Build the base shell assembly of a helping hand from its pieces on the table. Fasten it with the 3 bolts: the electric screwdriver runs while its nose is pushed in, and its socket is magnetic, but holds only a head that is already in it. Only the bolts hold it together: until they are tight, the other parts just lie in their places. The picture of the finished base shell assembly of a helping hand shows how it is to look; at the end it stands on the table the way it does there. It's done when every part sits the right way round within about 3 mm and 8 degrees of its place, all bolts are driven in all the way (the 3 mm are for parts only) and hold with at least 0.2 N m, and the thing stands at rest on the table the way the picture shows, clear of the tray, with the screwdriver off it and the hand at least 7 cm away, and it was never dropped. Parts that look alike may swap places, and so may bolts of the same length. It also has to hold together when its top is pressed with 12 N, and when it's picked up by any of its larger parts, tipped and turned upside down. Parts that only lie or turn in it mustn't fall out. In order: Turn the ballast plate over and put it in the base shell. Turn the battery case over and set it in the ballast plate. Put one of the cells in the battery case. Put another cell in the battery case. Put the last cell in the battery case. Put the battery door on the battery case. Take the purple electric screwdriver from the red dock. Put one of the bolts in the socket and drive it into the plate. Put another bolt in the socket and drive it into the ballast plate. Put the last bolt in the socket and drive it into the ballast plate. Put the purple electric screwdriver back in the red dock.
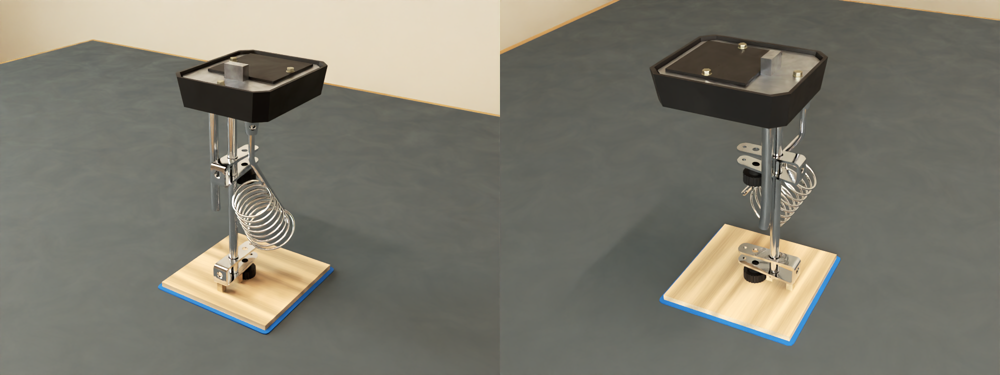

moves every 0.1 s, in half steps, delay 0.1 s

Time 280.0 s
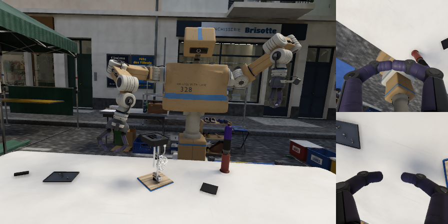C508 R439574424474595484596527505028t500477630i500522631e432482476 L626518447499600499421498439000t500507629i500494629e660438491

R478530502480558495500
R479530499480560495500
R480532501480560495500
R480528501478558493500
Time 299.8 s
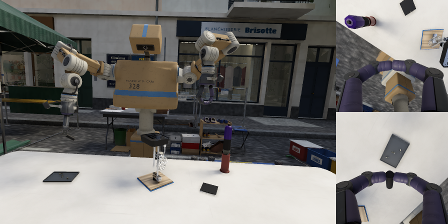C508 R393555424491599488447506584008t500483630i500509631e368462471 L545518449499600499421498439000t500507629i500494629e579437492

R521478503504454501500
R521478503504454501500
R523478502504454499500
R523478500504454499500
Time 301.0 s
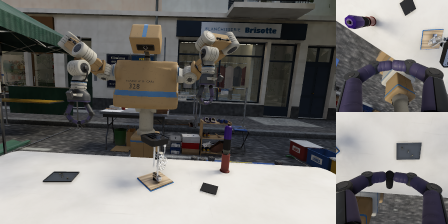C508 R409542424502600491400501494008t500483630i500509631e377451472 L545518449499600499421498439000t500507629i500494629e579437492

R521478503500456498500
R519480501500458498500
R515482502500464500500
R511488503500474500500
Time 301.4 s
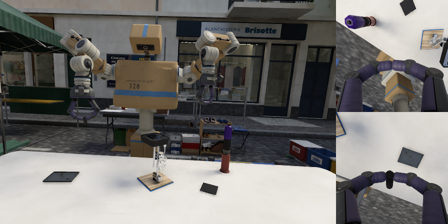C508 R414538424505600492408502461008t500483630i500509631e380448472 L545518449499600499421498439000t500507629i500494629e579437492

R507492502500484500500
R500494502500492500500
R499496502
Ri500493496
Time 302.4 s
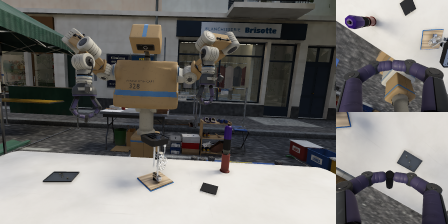C508 R416537424506600493415501448008t500483630i500509631e382447472 L546518449499600499421498439000t500507629i500494629e579437492

B499529500
B499539500
B500548500
B500555500
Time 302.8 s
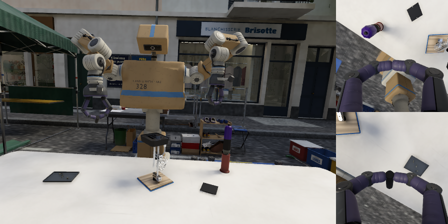C508 R430537424506600493415502448008t500483630i500509631e394447472 L560518449499600499421499439000t500507629i500494629e591438492

B499560500
B499563501
B499562501
B499561500
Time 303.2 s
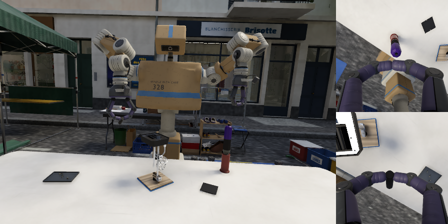C508 R457537423506600493415501448008t500483630i500509631e419447472 L587518449499600499421498439000t500507629i500494629e617437491

B499557500
B499549500
B499541500
B499531501
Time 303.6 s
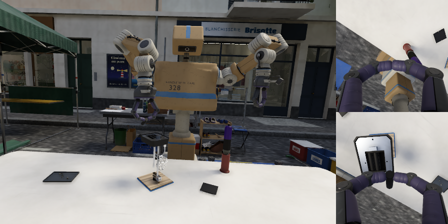C508 R481536423506600493415501448008t500483630i500509631e443447471 L610519448499600499421498439000t500507629i500494629e641437491

B500519501
hold
hold
hold
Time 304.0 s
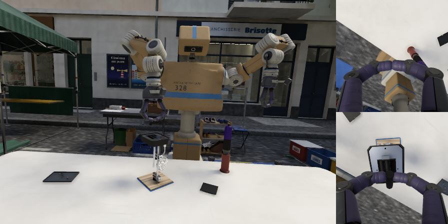C508 R487537423506600493415501448008t500483630i500509631e452447471 L617518448499600499421498439000t500507629i500494629e650437491

hold
hold
hold
hold
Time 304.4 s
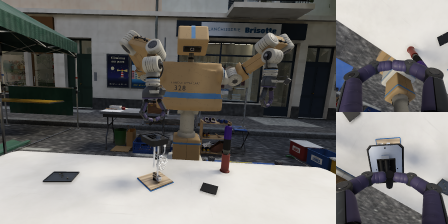C508 R487537423506600493415501448008t500483630i500509631e453447471 L617518448499600499421498439000t500507629i500494629e650437491

hold
hold
hold
hold
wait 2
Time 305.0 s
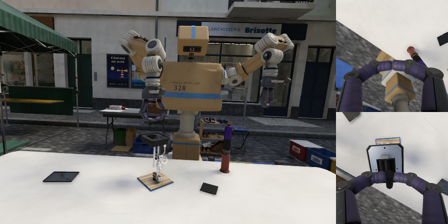C508 R487537423506600493415501448008t500483630i500509631e452447471 L616518448499600499421498439000t500507629i500494629e650437491

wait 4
R499502502500498500500
R497508503500494500500
R497512503500492500500
R497516503500490498500
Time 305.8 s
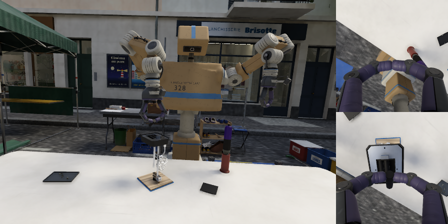C508 R487538423506600493416501445008t500483630i500509631e453447471 L616518448499600499421498439000t500507629i500494629e650437491

R497516503498490499500
R495514503498490500500
R497508503
R499502504
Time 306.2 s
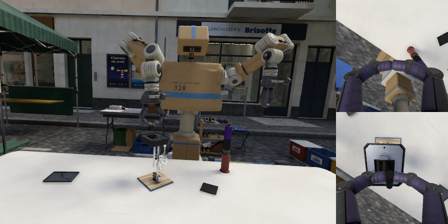C508 R486542423507600493420501440008t500483630i500509631e452449470 L616518448499600499421498439000t500507629i500494629e650437491

hold
hold
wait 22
R498502500502498500500
R500510500502498501500
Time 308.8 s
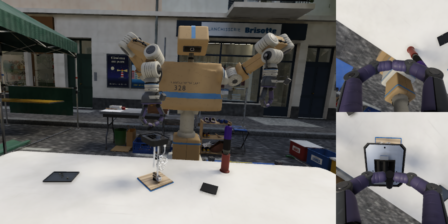C508 R486542423507600493420501440008t500483630i500509631e452449470 L616518448499600499421498439000t500507629i500494629e650437491

R500518500505500505500
R500524498506500507500
R500528498506498507500
R498530500505498505500
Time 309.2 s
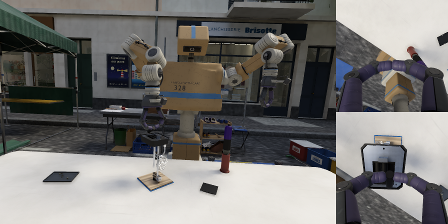C508 R487546422504600497421501439008t500483630i500509631e456452468 L616518448499600499421498439000t500507629i500494629e650437491

R497526503503500503500
R497518505500500502500
R495510505
R495506505
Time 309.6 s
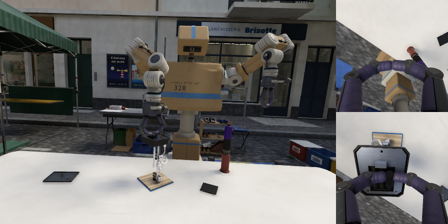C508 R486552422501600500421501438008t500483630i500509631e460456466 L616518448499600499421498439000t500507629i500494629e650437491

R495502505
Ri500493497
R497498505t500502499i500497499
Rt500499500i500501500
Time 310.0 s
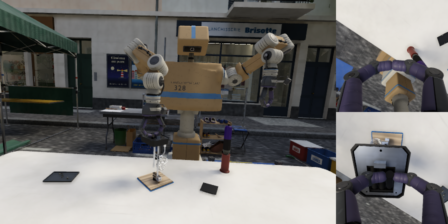C508 R486553422501600500421501438008t500483630i500509631e459457466 L616518448499600499421498439000t500507629i500494629e650437491

Rt500497500i500502500
Rt500496500i500504499
Rt500496500i500504499
Rt500498500i500507500
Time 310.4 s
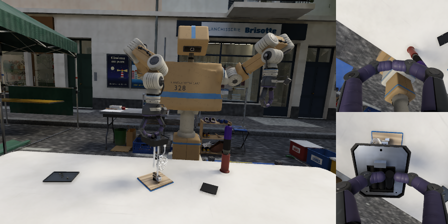C508 R486553423501600500421500438013t500481630i500511631e459457466 L616518448499600499421498439000t500507629i500494629e650437491

Rt500502500i500505500
Rt500503500
R500494502497500495500
R506488499489502488500t500503500i500499500
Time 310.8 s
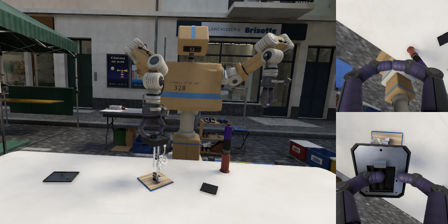C508 R486553423501600499421501438019t500481630i500517631e458457466 L616518448499600499421498439000t500507629i500494629e650437491

R506486500487502489500t500506500i500495500
Rt500505500
R500496502t500504500i500495500
Rt500499500i500499500
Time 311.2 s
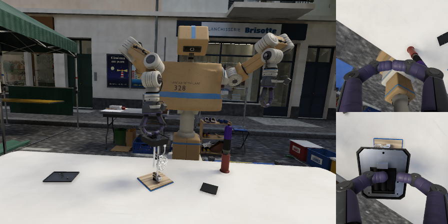C508 R487551422507599493421501439011t500486630i500514631e453455467 L616518448499600499421498439000t500507629i500494629e650437491

Rt500501499i500496498
Rt500503498i500493497
Rt500504498i500493497
Rt500504499i500495498
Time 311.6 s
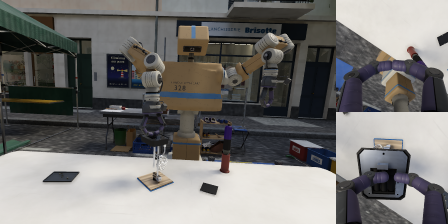C508 R488551422507600493421501439005t500487629i500510629e453455467 L616518448499600499421498439000t500507629i500494629e650437491

Rt500499502i500504502
hold
hold
hold
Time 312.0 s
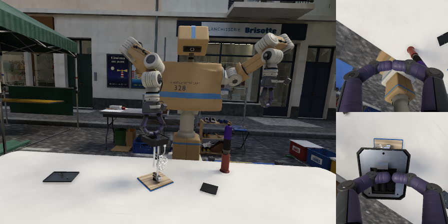C508 R487551422507599493421501439003t500489630i500509629e453455467 L616518448499600499421498439000t500507629i500494629e650437491

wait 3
R497500505
R495504505500502500500
R495504505
R495502505
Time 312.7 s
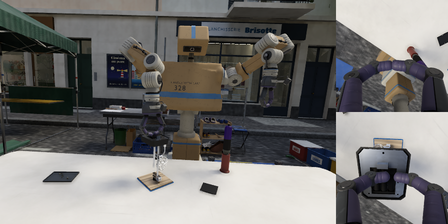C508 R487552422507600493420501439006t500488630i500511630e453456467 L616518448499600499421498439000t500507629i500494629e650437491

R497502505
R497502505
R496502507
R496502507
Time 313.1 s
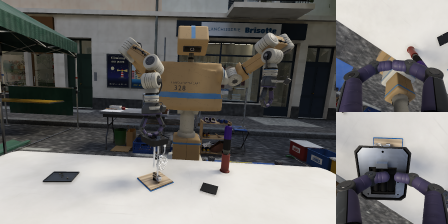C508 R487553423507600493420501440007t500488630i500511630e452456467 L616518448499600499421498439000t500507629i500494629e650437491

R496500507t500503499i500497499
R496500507t500505497i500494497
Rt500506497i500493496
R495500505
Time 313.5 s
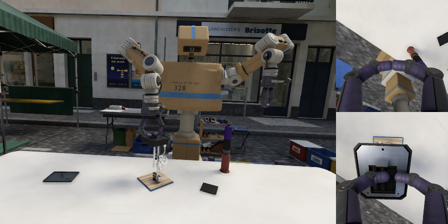C508 R486553423507600493420501440005t500489630i500511630e451456467 L616518448499600499421498439000t500507629i500494629e650437491

Ri500496498
R499498502t500502499i500497499
hold
Ri500497499
hold
R499496502t500502499i500496499
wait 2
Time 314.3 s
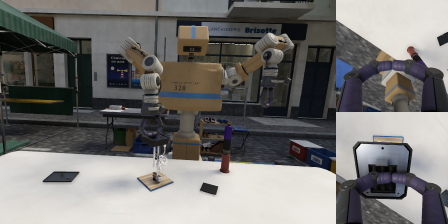C508 R486554424507600493420501440000t500493628i500506628e451456467 L616518448499600499421498439000t500507629i500494629e650437491

Rt500503499
hold
hold
Rt500503499i500496498
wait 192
R499494502 L499498502500498500500t500498499i500504498
R499484502 L500504500500490500500t500507505i500494504
R495474505500502500500 L501512498500478500500t500520509i500477510
R487460514500506500500 L505520495500464500500t500530510i500467511
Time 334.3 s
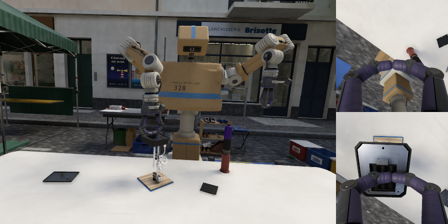C508 R486552424507600493420501440000t500493629i500506629e451455468 L617519448499600499424498435001t500510632i500492631e650438491

R477450522502510500500 L506526490500454500500t500526507i500472508
R463444532502518500500 L507532488500444500500t500516503
R449444542504526501500 L509536485498440499500
R439448551506530500500 L507536488498440499500
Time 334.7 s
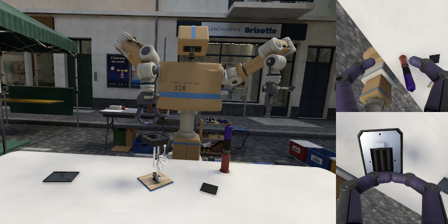C508 R480541429506600493414502449000t500493629i500506629e444449472 L619527445499600499454499411061t500539641i500462642e651442488

R433450554507532502500 L507536488500438500500
R432452557507532502500 L507536488500436500500e495522481
R432454557507534502500 L509538485498436499500
R430454557507534502500 L509536485498438499500
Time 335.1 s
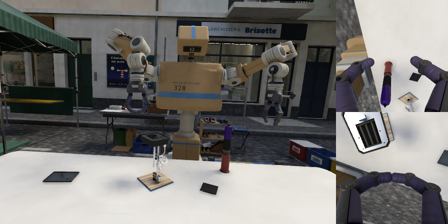C508 R466531440504600495404503471000t500493629i500506629e431442481 L621535442500600499500499400063t500540641i500461642e651448484

R432452557505534503500 L509536485498438500500
R441456550505530503500 L509536485498438500500
R451464543507524502500 L511536487500440500500
R463474532505518503500 L511536485500438500500
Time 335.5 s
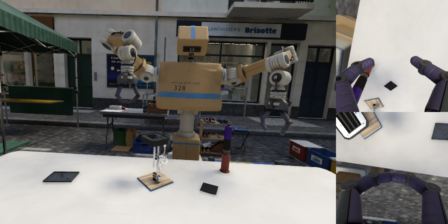C508 R452521451502600497400502494000t500493629i500506629e419439494 L624544438500600499546499411063t500540641i500461642e651454481

R474482521503512503500 L509536485498438500500e492524484
R488490511502506501500 L511538485498436499500
L511536487500438498500
L509536487500440500500
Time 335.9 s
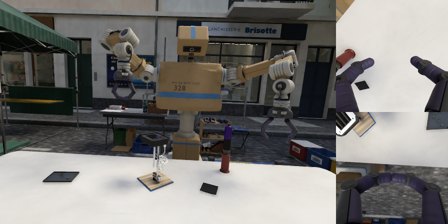C508 R448518454501600499400501501000t500493629i500506629e416438498 L626553435501600499582498442063t500540641i500461642e650460477

L509538485498438500500
L511538485498436500500
R499498504 L511538485498436500500
L509536485498438500500
